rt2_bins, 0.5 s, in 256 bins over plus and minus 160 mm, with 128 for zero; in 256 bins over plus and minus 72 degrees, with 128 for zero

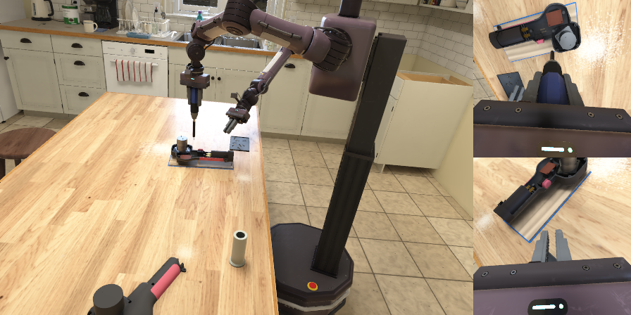R 478 0 86, 21 78 -60, 91 -38 -18, 10. L 574 156 252, 0 -3 -100, 100 8 0, 32. Base. Camera -16 1325 725, 27 -83 -48, -93 -36 9

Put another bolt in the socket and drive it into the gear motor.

0 111 86 122 72 151 100 231 136 137 108 128 128 128 255 128 128 128
